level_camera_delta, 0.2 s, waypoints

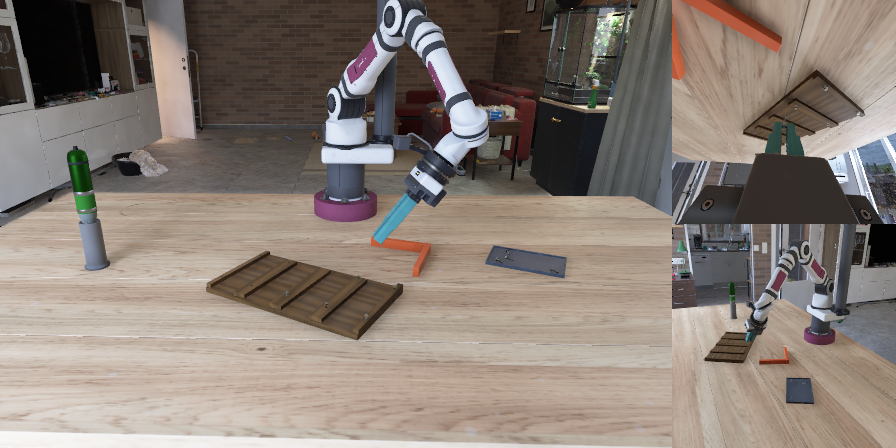R 81 315 814, -61 79 -6, 7 -3 -100, 6. Camera 410, 0 34 94, 100 0 0

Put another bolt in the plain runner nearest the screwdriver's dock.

R452500487500499519497
